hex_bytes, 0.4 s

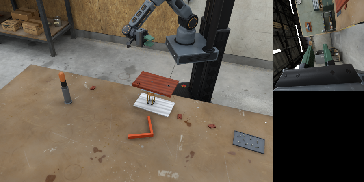R 87 690 1265, 71 0 -70, 1 100 0, 27. Base. Camera 979, 0 65 76, 100 0 0

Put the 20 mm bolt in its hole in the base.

7DF8049597FF755800B577FD800A45
